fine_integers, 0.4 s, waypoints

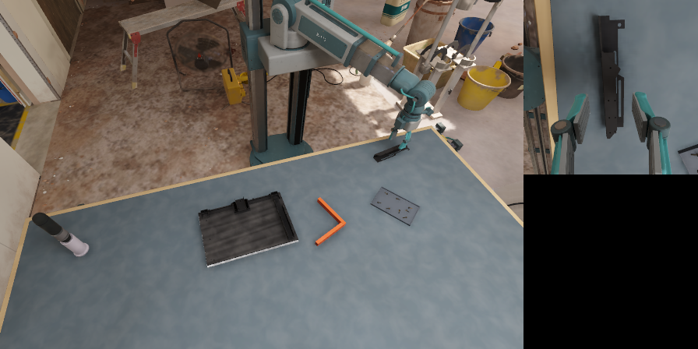R 540 297 70, 0 0 -100, 99 16 0, 46. Base. Camera 1178 -421 909, -59 14 -79, 26 96 -3
53975,29653,7028,-20355,-23897,-43,4553,0,0,0

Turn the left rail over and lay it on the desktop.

54020,28223,3767,-20387,-23899,-36,4553,0,1,0
